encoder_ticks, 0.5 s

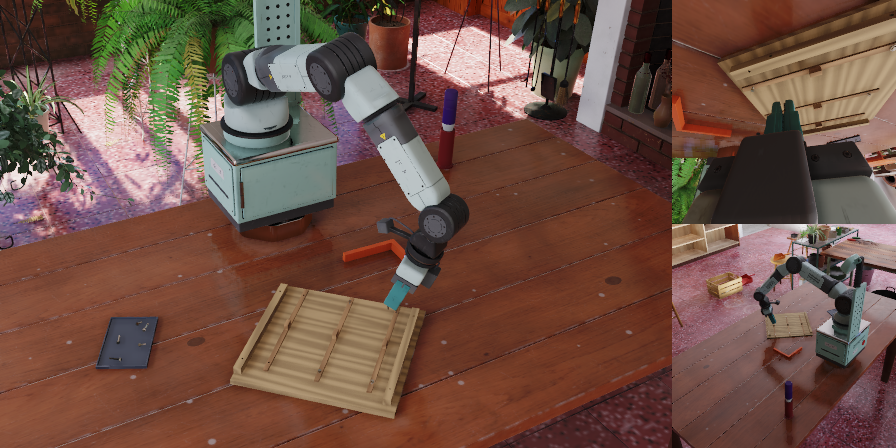R joints -2 63 15 79 -26 62 -10, 501 29 87, -28 -23 -93, 63 -78 1, 6. Camera 1553 -698 1068, -73 42 -54, 48 88 2
2026,2762,2222,2945,1748,2757,1933,6

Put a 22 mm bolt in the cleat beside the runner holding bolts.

1893,2940,2213,2618,1742,3011,1888,0
